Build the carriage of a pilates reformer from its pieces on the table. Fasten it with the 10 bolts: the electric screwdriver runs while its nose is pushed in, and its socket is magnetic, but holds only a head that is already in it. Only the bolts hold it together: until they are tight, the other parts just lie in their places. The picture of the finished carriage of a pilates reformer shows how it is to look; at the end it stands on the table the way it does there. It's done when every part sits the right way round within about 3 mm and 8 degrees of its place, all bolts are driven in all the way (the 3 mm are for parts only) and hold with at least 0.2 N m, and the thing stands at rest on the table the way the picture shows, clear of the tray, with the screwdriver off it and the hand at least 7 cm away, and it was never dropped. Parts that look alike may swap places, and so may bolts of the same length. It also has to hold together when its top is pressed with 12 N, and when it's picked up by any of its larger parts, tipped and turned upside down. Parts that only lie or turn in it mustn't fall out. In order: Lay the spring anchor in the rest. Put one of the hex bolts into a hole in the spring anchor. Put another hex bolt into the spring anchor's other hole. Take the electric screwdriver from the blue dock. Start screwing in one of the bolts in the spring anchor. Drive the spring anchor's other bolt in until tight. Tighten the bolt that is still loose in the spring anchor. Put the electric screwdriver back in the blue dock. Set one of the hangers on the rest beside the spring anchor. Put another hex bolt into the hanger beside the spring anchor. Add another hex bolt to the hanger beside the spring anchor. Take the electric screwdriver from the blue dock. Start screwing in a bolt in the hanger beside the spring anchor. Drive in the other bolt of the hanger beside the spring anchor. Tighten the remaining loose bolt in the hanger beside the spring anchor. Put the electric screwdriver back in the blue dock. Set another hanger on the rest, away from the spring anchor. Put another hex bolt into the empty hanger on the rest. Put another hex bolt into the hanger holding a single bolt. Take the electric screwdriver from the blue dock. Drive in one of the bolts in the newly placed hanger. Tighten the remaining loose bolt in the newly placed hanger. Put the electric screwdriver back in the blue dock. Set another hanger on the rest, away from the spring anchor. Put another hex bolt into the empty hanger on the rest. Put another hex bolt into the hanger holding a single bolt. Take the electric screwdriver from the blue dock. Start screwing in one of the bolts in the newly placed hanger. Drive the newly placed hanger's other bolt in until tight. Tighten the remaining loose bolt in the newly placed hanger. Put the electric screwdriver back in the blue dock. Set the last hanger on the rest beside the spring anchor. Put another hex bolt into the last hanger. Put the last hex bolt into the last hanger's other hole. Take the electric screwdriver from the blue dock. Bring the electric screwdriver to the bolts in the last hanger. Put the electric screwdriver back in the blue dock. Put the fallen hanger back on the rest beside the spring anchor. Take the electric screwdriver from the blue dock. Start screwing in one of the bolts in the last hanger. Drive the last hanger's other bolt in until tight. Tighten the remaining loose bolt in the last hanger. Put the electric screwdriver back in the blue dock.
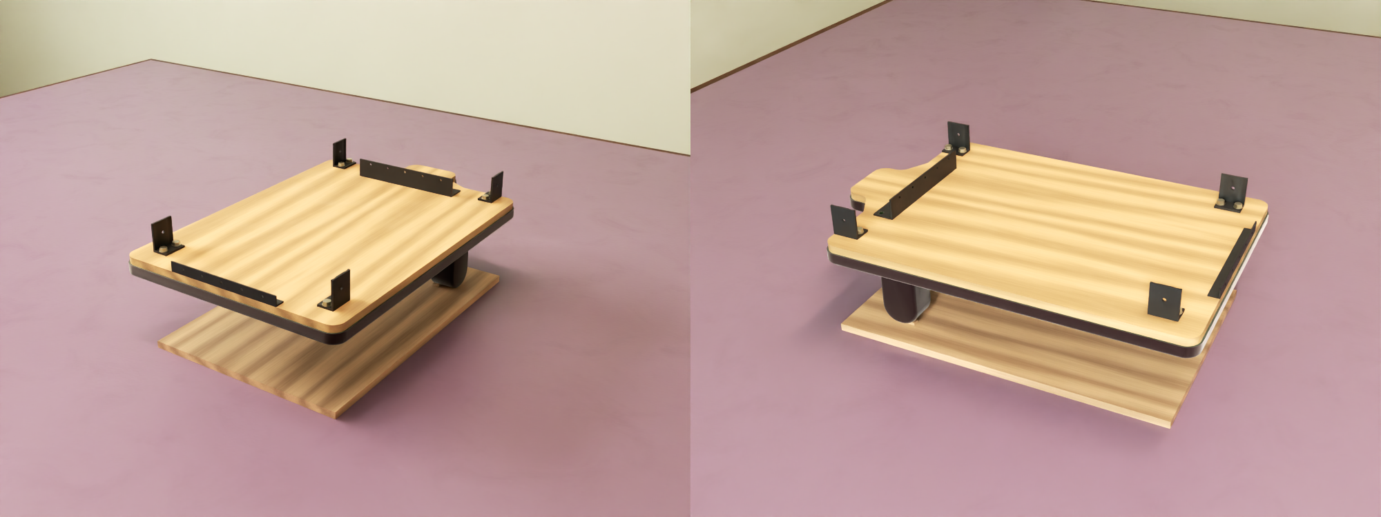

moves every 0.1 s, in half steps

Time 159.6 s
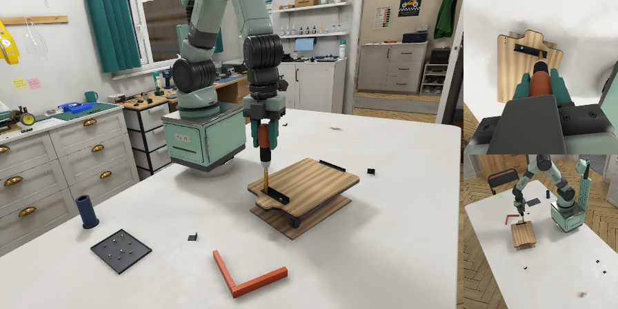C525 R515574422500600500413500548034e498456475

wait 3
Re492498495
hold
hold
R502500500
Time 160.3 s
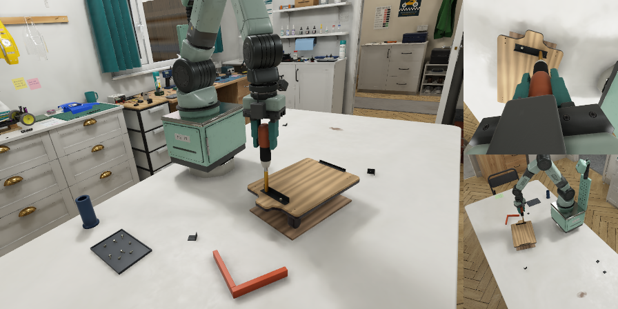C525 R515574422500600500413500548034e497456475

hold
R500498502
R498498502
hold
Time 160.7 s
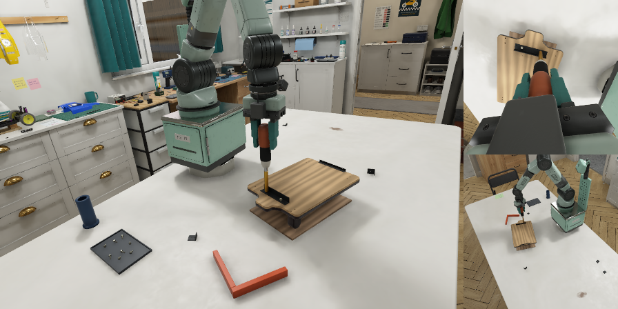C525 R515574422500600500413500548034e497456475

R498498498
hold
R500500498
hold
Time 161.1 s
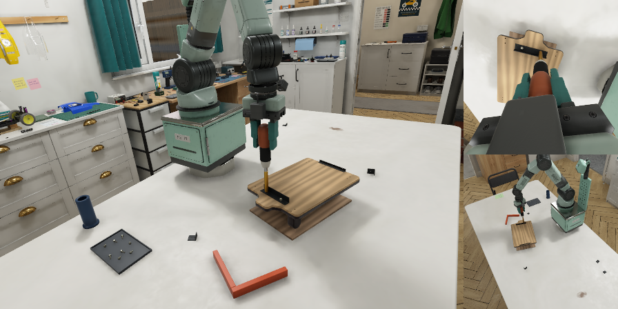C525 R515574422500600501413500548034e497456475

R500498500
hold
hold
hold
hold
hold
hold
hold
hold
R500500500
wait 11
R500500500
hold
hold
hold
